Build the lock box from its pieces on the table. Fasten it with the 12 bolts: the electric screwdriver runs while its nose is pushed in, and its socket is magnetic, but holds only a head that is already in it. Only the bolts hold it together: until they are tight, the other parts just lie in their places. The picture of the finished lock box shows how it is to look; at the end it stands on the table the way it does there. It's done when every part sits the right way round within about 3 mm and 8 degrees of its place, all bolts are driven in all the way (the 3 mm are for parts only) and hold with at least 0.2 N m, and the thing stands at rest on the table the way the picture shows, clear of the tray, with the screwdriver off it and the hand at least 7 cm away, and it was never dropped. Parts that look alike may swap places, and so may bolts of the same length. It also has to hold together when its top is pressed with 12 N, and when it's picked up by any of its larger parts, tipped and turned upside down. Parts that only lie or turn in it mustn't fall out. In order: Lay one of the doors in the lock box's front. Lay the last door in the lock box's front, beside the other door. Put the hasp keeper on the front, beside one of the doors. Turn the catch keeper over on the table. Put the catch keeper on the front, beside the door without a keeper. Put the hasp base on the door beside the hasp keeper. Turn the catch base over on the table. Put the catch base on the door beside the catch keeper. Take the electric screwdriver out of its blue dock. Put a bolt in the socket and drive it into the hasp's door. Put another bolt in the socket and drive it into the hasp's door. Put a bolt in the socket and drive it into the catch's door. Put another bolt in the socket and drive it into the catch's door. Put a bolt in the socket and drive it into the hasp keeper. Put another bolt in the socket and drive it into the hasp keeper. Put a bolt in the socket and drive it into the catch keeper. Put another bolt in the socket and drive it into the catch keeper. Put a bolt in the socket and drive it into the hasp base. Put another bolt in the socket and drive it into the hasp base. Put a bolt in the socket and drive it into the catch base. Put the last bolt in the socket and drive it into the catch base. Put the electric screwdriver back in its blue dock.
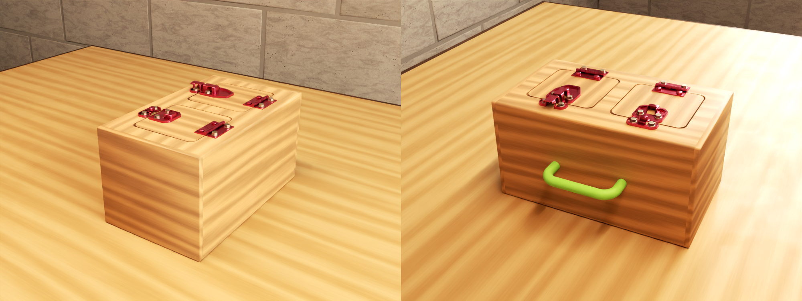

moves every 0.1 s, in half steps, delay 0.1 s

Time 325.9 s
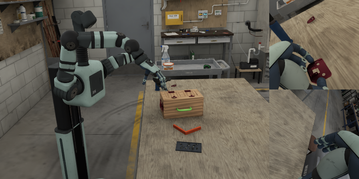C520 R516602552500600500593500462081t513490603i518589604m503589605r489590602e423546554 L558698777544590498494501400023t514485591i513437592m505462553r491464547e497604726

L544450468500538500500
L545452470500538500500
L544454473500536500500
L544450473500536500500
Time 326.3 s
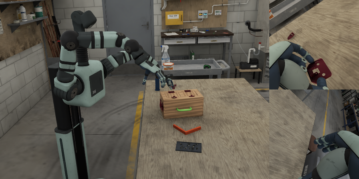C520 R516602552500600500593500462081t513490603i518589604m503589605r489590602e423546554 L568688770541590486467501406023t514485591i513437592m505462553r491464547e497597725

L542452467499536498500
L542458461499538498500
L535466454500538500500
L528472446500536500500
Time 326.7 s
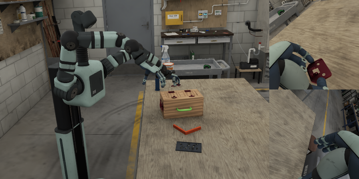C520 R516602552500600500593500462081t513490603i518589604m503589605r489590602e423546554 L578680762536590475443501418022t514485591i513437592m505462553r491464547e497594724

L522480440500536500500
L518488435500536500500
L515490432499536498500
L516492429497538499500
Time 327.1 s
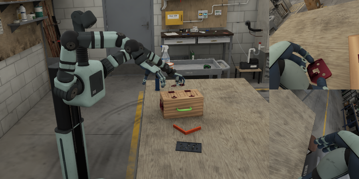C520 R516602552500600500593500462081t513490603i518589604m503589605r489590602e423546554 L583676749528590467423501436022t514485591i513437592m505462553r491464547e498593722

L518492428498538501500
L519490430500536500500
L517490431500536500500
L517492431500538500500
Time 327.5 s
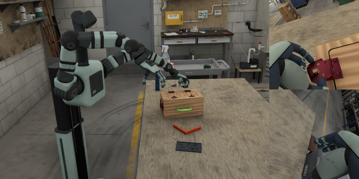C520 R516602552500600500593500462081t513490603i518589604m503589605r489590602e423546554 L587675732517590460407501463022t514485591i513437592m505462553r491464547e501595719

L516494435500536500500
L516496440499532498500
L511498450499526498500
L506502462500520500500
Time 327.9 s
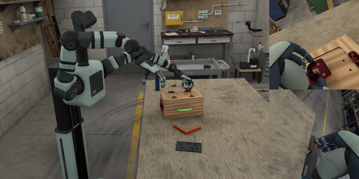C520 R516602552500600500593500462081t513490603i518589604m503589605r489590602e423546554 L591675720507590457401501486022t514485591i513437592m505462553r491464547e504600717

L502504476500514500500
L500506487
L496504495
Lt500494499
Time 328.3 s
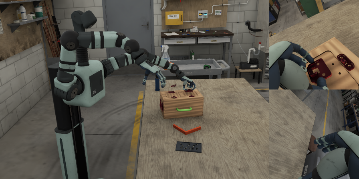C520 R516602552500600500593500462081t513490603i518589604m503589605r489590602e423546554 L591676716504590457400501492022t514485591i513437592m505462553r491464547e505603716

hold
hold
hold
hold
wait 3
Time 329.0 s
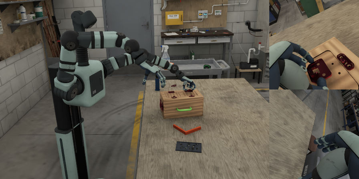C520 R516602552500600500593500462081t513490603i518589604m503589605r489590602e423546554 L591676716504590456400501492022t513485591i513437592m505462553r491464547e505603716

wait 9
Li501507497
hold
hold
Lt500493498i501506498
hold
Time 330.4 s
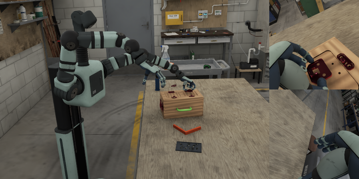C520 R516602552500600500593500462081t513490603i518589604m503589605r489590602e423546554 L591676716504590456400501492023t513485591i514438591m505462553r491464547e505603716

hold
hold
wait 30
Lt500494498i501505498
L496496495i501504499
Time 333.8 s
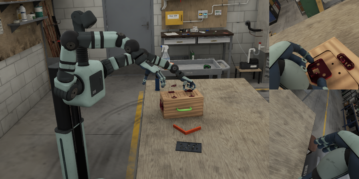C520 R516602552500600500593500462081t513490603i518589604m503589605r489590602e423546554 L591676716504590456400501492023t513485591i514437591m505462553r491464547e505603716

L497498491t500495499
L497498484t500496499i500504499m500500501r500500501
L497500478t500497499i500503499m500500502r500501502
L499504477m500501503
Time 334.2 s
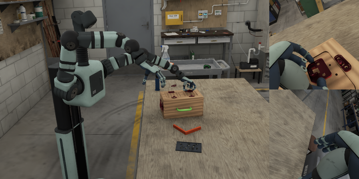C520 R516602552500600500593500462081t513490603i518589604m503589605r489590602e423546554 L591677714504590456400501492023t513485591i514437591m505462554r491464548e506601715

L499508477r500501502
L496512482
L496514489m500500501r500500502
L496516495m500500501
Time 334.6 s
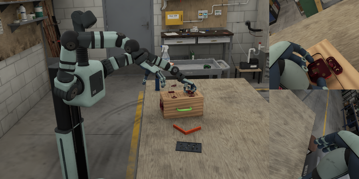C520 R516602552500600500593500462081t513490603i518589604m503589605r489590602e423546554 L591679710504590457400501492022t513485591i514437591m505463556r491465550e507601713

L497512497
L497508499m500500501
L497502499
Lm500500501
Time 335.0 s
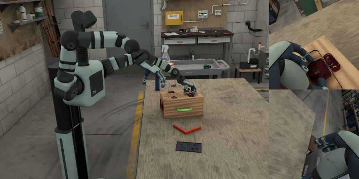C520 R516602552500600500593500462081t513490603i518589604m503589605r489590602e423546554 L592682710504590456400501492022t513485591i514437591m505463557r491465551e507604713

L496498499
hold
hold
hold
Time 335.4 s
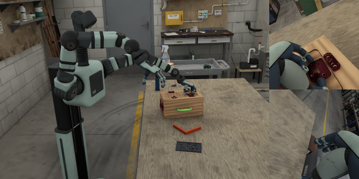C520 R516602552500600500593500462081t513490603i518589604m503589605r489590602e423546554 L592682710504590456400501492022t513485591i514437591m505463558r491465551e507604713

hold
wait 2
L497498499
L497500499500502500500
L496502499
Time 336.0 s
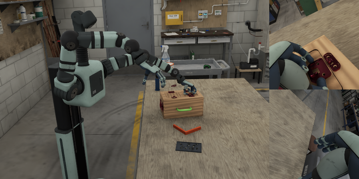C520 R516602552500600500593500462081t513490603i518589604m503589605r489590602e423546554 L592682710504590457400501492022t513485591i514437591m505463558r491465551e507604713

Lt500498500
Lr500501501
hold
hold
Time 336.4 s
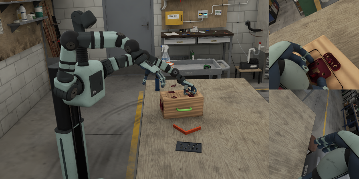C520 R516602552500600500593500462081t513490603i518589604m503589605r489590602e423546554 L592682710504590456400501493022t514485591i514437591m505463558r491465551e507605713

hold
hold
Li500502500
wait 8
Lt500499500i500501500
Lt500501500i500501500
Li500499500
hold
Lt500502500i500498500
Lt499502500
Lt498506501i499496500
Li499495500
Lt497506500i500497500
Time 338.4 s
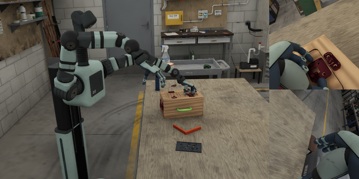C520 R516602552500600500593500462081t513490603i518589604m503589605r489590602e423546554 L592682710504590456400501492027t514488591i513433591m505463558r491466552e507605713

Lt497505500i500499500
hold
Lt499504499
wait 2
L495502497
L495498497t499502499
L494492500
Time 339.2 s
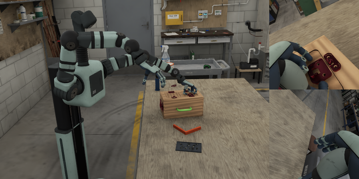C520 R516602552500600500593500462081t513490603i518589604m503589605r489590602e423546554 L592682710504590456400501493031t513491591i513432591m505463558r491466552e507605713

L495482504
L497472509t500500499m500500501r500500501
L494468513t501499499m500500503r500500502
L494470513t501498500m500500503r500500503
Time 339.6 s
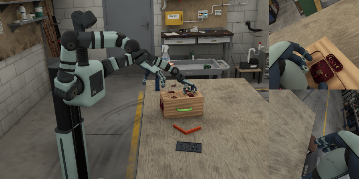C520 R516602552500600500593500462081t513490603i518589604m503589605r489590602e423546554 L591679711504590456400500492032t512492591i513432591m505463558r491466552e506603714

L495476510m500500503
L498484507m500500502
Lr500500501
hold
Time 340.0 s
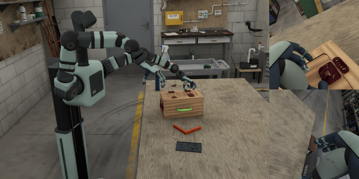C520 R516602552500600500593500462081t513490603i518589604m503589605r489590602e423546554 L591675714504590456400501493030t513490591i513432591m505463562r491466555e505601715

hold
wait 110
L496494499
L497488499
L497482499
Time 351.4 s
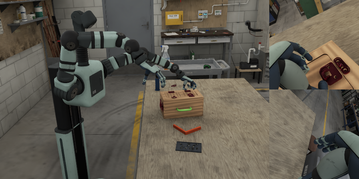C520 R516602552500600500593500462081t513490603i518589604m503589605r489590602e423546554 L591674714504590456400501493030t513490591i513432591m505463562r491466555e505600715

L496476499
L495474497
L496476495
L497484497
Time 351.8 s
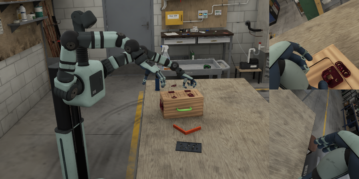C520 R516602552500600500593500462081t513490603i518589604m503589605r489590602e423546554 L591669714504590456400501493030t513490591i513432591m505463562r491466555e504597715

L497492499
L497496499
hold
hold
hold
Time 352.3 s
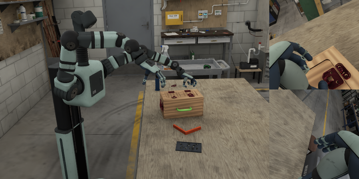C520 R516602552500600500593500462081t513490603i518589604m503589605r489590602e423546554 L591669714504590456400501493030t513490591i513432591m505463562r491466555e504596715

B500501500
B499504499
B497509498
B495514496
B493519495
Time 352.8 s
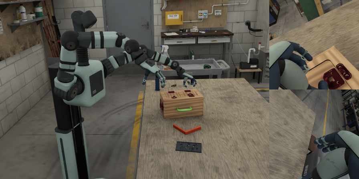C520 R516602553500600500593500462081t513490603i518589604m503589605r489590602e423546556 L592669715504590457400501493030t513490591i513432591m505463562r491466555e505597716

B491524494
B490529493
B489534492
B487538491
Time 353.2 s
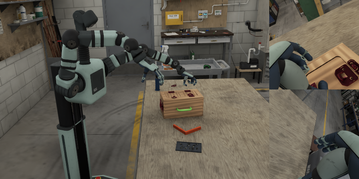C520 R515602562500600500592500460081t513490603i518589604m503589605r489590602e422546566 L593669722503590456400501495030t513490591i513432591m505463562r491466555e507596725

B486542489
B485545488
B483550488
B482553487
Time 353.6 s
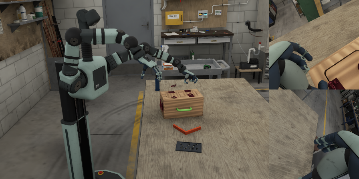C520 R514602577500600500591500458081t513490603i518589604m503589605r489590602e421546584 L597669735502590456400501498030t513490591i513432591m505463562r491466555e511597740

B482555486
B481558486
B480560485
B479561485
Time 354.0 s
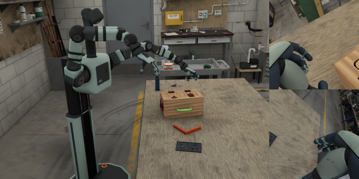C520 R514602598500600500589500454081t513490603i518589604m503589605r489590602e421546609 L603669752500590456400501502030t513490591i513432591m505463562r491466555e517597761

B479563484
B478565484
B478565484
B478565484
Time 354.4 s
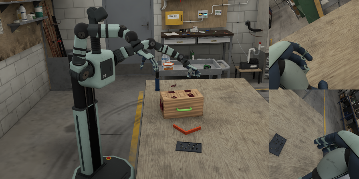C520 R514602624500600500586500449081t513490603i518589604m503589605r489590602e422546643 L611669774498590456400501507030t513490591i513432591m505463562r491466555e527597790

B479565484
B479564484
B479563484
B479562484
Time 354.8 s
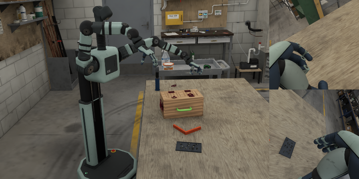C520 R516602648500600500584500445081t513490603i518589604m503589605r489590602e425546671 L620669793495590456401501512030t513490591i513432591m505463562r491466555e536596813

B480560485
B481557486
B482555486
B483553487
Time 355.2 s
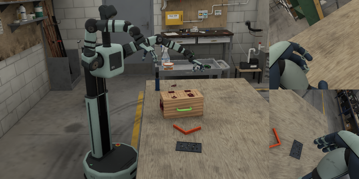C520 R518602670500600500581500442081t513490603i518589604m503589605r489590602e428546697 L629669810494590457401501516030t513490591i513432591m505463562r491466555e546596833

B484549488
B484545489
B485542489
B487538490
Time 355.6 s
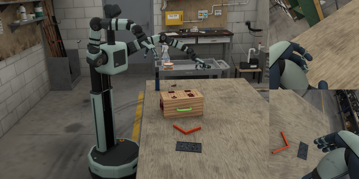C520 R521602688500600500579500439081t513490603i518589604m503589605r489590602e431546717 L637669823492590457402501520030t513490591i513432591m505463562r491466555e554596849

B489533492
B491528493
B492524494
B493519495
